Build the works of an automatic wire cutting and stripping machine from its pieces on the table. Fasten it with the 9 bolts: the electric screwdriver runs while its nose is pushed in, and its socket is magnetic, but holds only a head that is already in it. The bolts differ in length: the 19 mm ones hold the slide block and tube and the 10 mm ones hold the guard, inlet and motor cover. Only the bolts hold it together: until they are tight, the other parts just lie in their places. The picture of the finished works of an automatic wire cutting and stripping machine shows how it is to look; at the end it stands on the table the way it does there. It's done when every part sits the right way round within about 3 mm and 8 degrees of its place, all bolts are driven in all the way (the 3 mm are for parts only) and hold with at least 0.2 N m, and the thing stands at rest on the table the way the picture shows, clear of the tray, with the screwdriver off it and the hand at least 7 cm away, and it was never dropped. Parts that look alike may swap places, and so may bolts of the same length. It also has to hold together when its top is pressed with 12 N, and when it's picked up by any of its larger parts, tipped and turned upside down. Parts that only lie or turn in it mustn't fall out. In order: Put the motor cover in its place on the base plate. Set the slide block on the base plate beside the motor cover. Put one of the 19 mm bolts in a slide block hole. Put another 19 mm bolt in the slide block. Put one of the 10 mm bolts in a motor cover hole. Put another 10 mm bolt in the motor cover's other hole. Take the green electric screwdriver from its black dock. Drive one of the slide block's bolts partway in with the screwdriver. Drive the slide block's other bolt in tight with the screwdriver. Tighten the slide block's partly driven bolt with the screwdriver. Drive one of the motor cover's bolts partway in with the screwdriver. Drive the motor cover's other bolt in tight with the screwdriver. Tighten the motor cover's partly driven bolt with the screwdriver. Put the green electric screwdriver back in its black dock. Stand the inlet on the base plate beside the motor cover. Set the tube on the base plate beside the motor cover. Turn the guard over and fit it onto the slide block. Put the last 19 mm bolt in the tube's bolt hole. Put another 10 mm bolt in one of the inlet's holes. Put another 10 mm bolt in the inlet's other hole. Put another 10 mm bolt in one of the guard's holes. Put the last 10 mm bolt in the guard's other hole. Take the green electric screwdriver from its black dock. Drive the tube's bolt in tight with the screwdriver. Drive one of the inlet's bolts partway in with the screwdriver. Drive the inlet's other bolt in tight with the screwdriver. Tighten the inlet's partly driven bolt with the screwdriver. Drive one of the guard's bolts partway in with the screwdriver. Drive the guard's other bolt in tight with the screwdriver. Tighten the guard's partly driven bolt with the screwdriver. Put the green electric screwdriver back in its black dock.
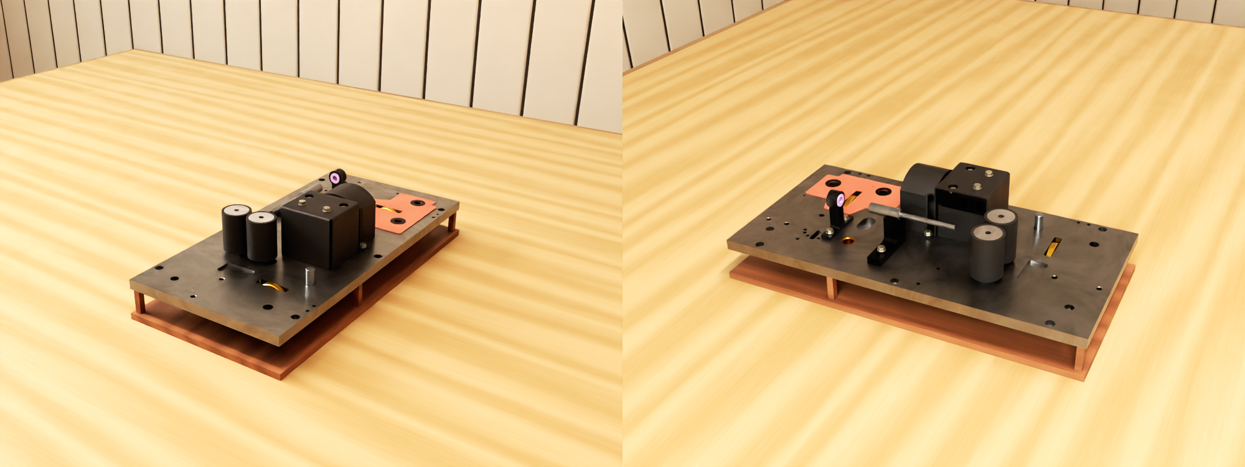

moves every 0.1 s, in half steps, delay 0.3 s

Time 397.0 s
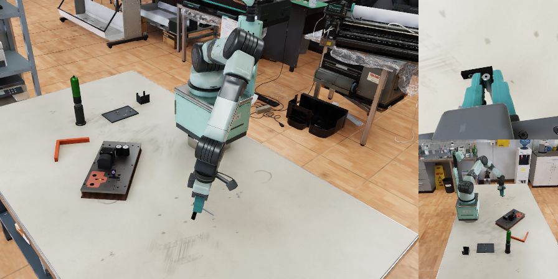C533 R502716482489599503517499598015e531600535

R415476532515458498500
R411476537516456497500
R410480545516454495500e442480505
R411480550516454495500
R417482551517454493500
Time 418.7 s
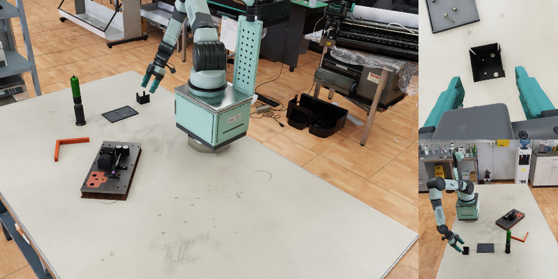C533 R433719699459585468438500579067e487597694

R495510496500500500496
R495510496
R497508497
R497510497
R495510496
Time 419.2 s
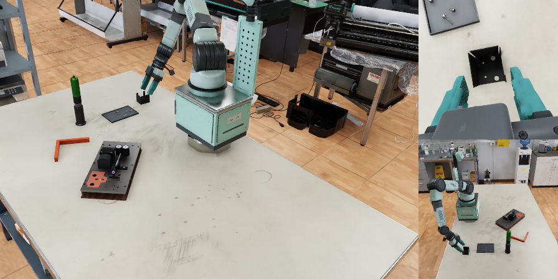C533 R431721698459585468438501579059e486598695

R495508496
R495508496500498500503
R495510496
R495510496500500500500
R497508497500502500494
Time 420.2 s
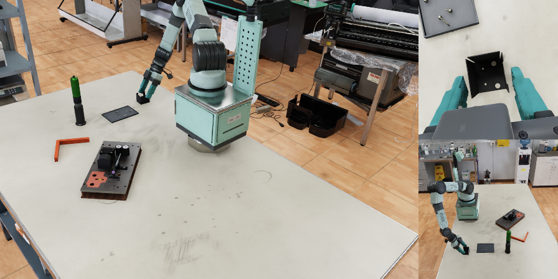C533 R429726696459585468438501579056e484602696

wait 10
R500500500500500500479
hold
hold
hold
hold
hold
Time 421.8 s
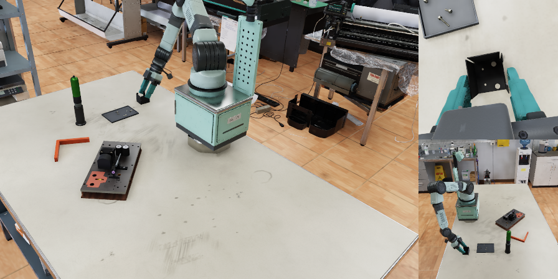C533 R429726696459585467438501579047e484602696

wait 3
R500496500
R500490500
R500478500
R500464500
R502452501
R502448501e498456474
R500456500
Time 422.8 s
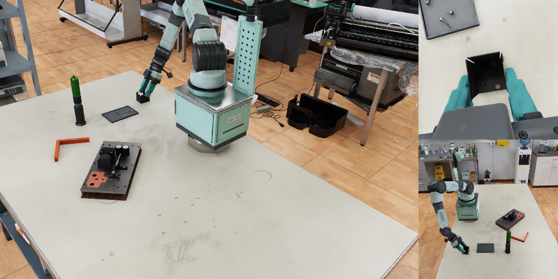C533 R429723696459585468438501579046e484600695

R498472499
R500486500
hold
hold
hold
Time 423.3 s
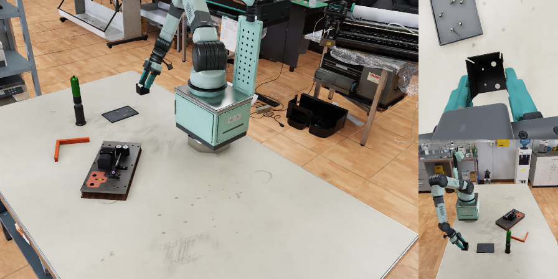C533 R429712696459585468439501579046e484591690

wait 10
R500500500501500498500
R501502498504500493500
R503504499509500484500
R504506501513502473500
R504506501518502464500
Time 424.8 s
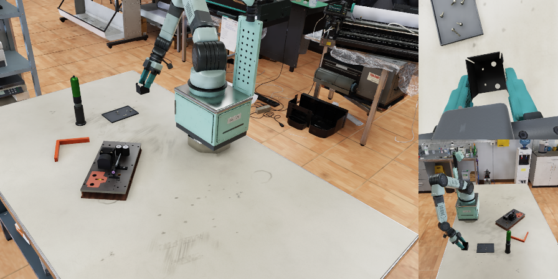C533 R429712696460586468438501579046e484591690

R506508502524502457500
R506508502528504452500
R508506502530504453500
R506504502530504451500
R507504504530504451500
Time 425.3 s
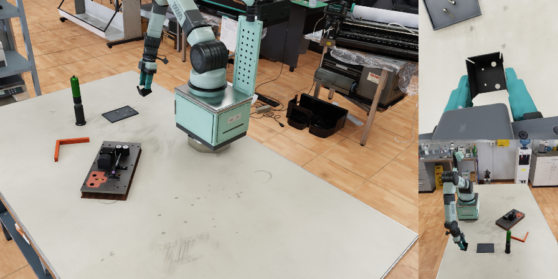C533 R431714696487598483441507580046e465586677

R507504504531504453500
R506502502534502452500
R506502502534502452500
R505502504533504454500
R506500502533502454500e443604409
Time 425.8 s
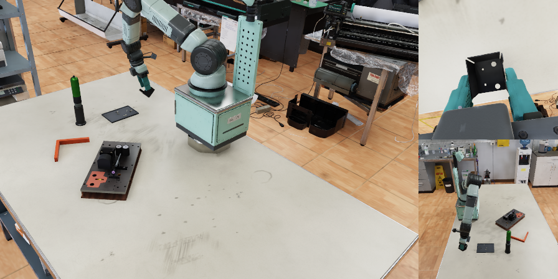C533 R432715697530595509448508585046e436592649

R504500501535502456500
R502504501533500462500
R503514499527500469500
R503524499518500476500
R502532501511500485500
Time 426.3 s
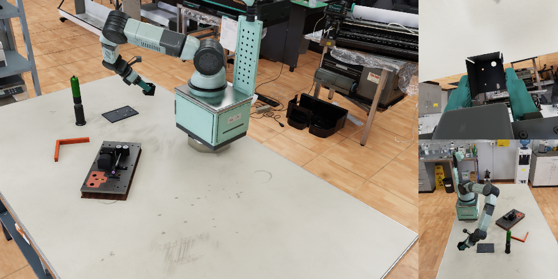C533 R434715698565568534452502588046e419617624

R500534500
R500530500501500498500
R500522500
R500512500
R500506500
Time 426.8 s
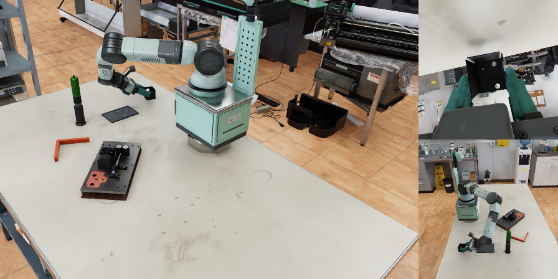C533 R434722697575552541452499588046e416636618

hold
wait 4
R500500500
R500504500
R500506500
R500506500
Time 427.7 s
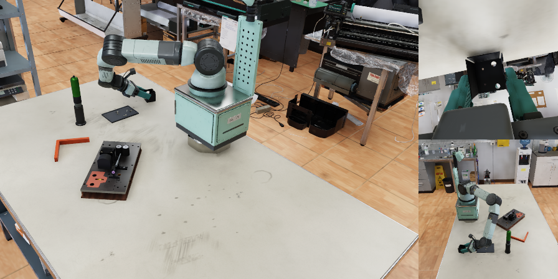C533 R434725697575553541452499588046e416638619

R500504500
R500504500
R500500500
hold
hold
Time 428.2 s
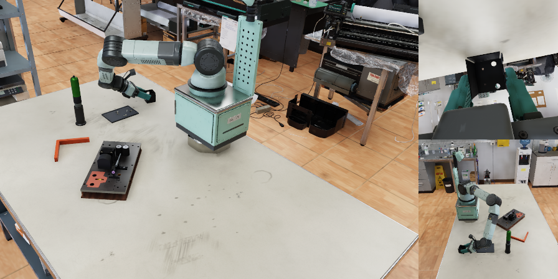C533 R434726697575552541452499588046e416639619

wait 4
R500500500500500500514
R500500500500500500509
hold
hold
hold
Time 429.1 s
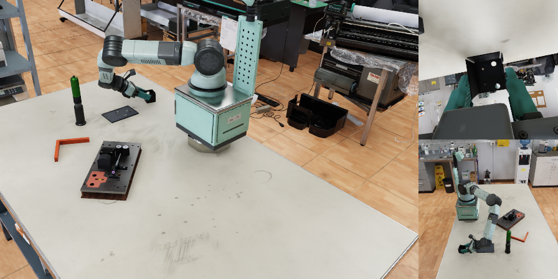C533 R434726697575552541452499588046e416639619

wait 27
R496498499
R493494496500500500505
R486486491
R480478490
R476470488499502504500
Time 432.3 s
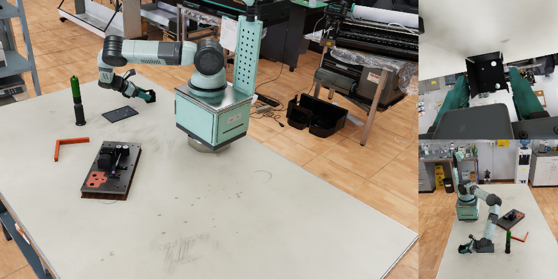C533 R434726697575552541452499588055e416639619

R479464487493502508503
R488464492486502517500
R499468502480502525503
R513472511473504531500
R523476514469504538503
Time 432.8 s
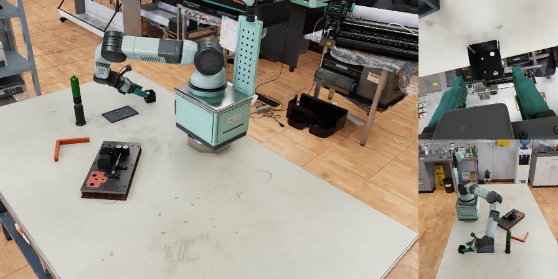C533 R429719695573555539453500588063e416633618

R528478517467506544500
R529480515469504547503
R529480515470504547500
R527480515472502548503
R525482514474502549500
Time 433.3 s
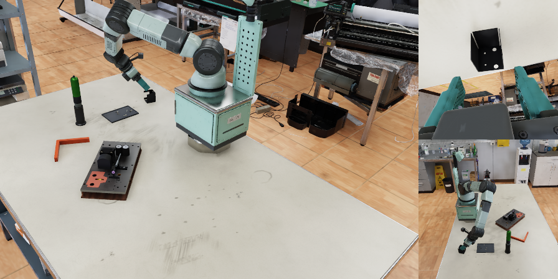C533 R432712697553583520455507589069e424605632

R527482515476502551503e619434602
R527486515477502552500
R526490512480502550500
R522496511483502547500
R513504506487502540503
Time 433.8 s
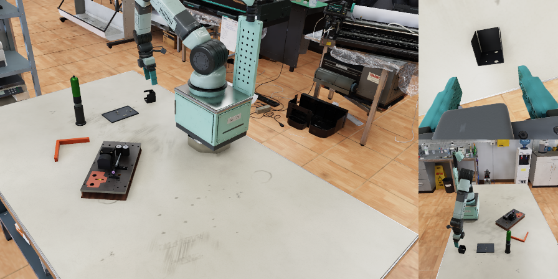C533 R440707701511599497453508588078e450582659

R504520501490502531500
R495536496493500521500
R489544494496500511500
R487540494
R489530494
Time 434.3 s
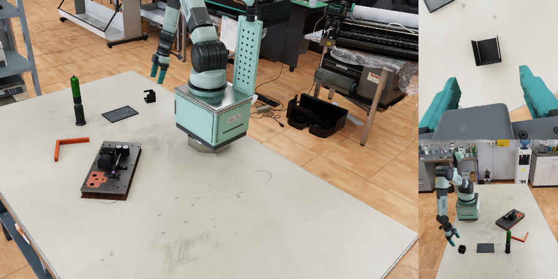C533 R444708703472595484453501588081e480580680

R493518496
hold
hold
hold
hold
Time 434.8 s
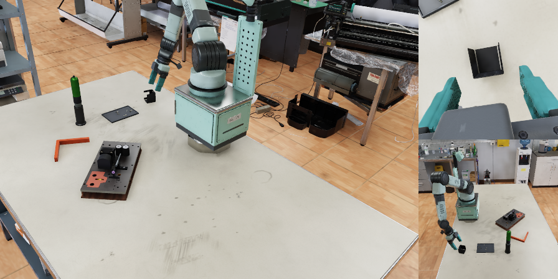C533 R441716702468593482453500588081e483587687

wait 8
R500500500500500500503
R500502500
R498506499499500502492
R498508499
R498510499499500502486
R496510499
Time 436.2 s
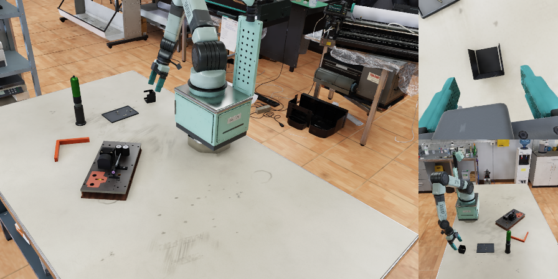C533 R441717701468593482453500588084e483588687

R496510499499500502496
R496510499
R498510499500500500496
R497508497
R497508497500500500496
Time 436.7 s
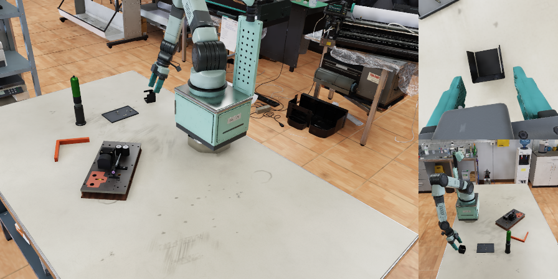C533 R440719701466592482452500588066e484590689

R497510497
R496512499
R496510499
R496508499
R497510497
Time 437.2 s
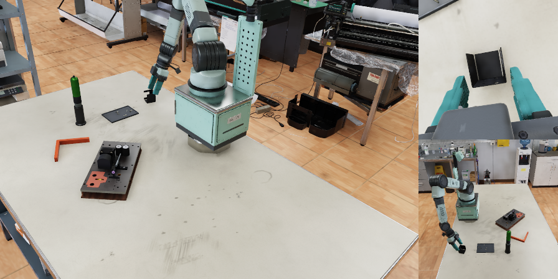C533 R440722700466592482452500588058e483592690

R497512497500500500503
R497510497
R496508499
R496508499500500500495
hold
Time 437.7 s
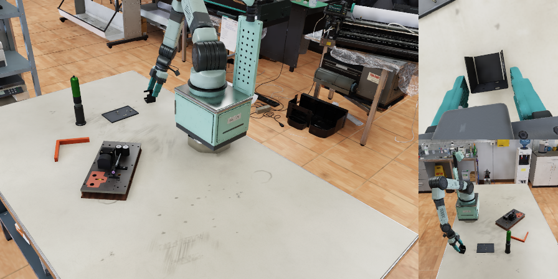C533 R439724700466592482452500588058e483595692

hold
hold
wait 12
R500500500500500500479
hold
hold
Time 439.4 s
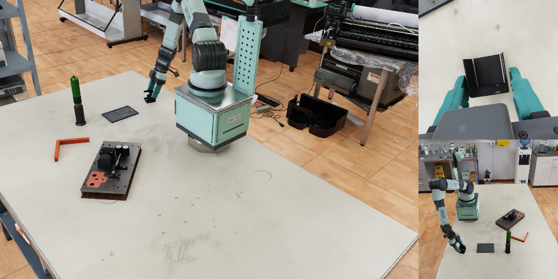C533 R438726700466592482452500588056e482596692

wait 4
R500498500
R500492500
R500480500
R500466500
R500454500e492460472
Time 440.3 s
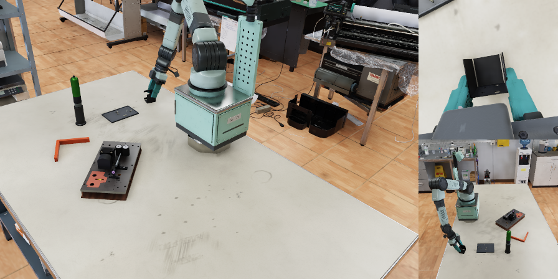C533 R438726700466592482452500588046e482596692

R498448499
R500456500
R500470500
R500484500
hold
